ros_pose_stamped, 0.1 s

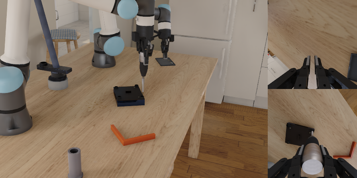R 468 -25 225, 0 0 -100, 71 -71 0, 37. L 438 463 97, 19 -40 -90, -41 80 -44, 10. Camera 890 -1310 658, -31 86 -39, 94 35 2
right_pose: {position: {x: 0.4677, y: -0.0246, z: 0.2250}, orientation: {x: 0.924, y: 0.382, z: 0.000, w: 0.002}}
right_gripper: {position: 0.0373}
left_pose: {position: {x: 0.4384, y: 0.4627, z: 0.0974}, orientation: {x: -0.230, y: 0.946, z: -0.223, w: 0.046}}
left_gripper: {position: 0.0100}

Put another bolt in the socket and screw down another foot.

right_pose: {position: {x: 0.4672, y: -0.0245, z: 0.2265}, orientation: {x: 0.924, y: 0.382, z: 0.000, w: 0.002}}
right_gripper: {position: 0.0276}
left_pose: {position: {x: 0.4338, y: 0.5116, z: 0.0918}, orientation: {x: -0.197, y: 0.962, z: -0.158, w: 0.100}}
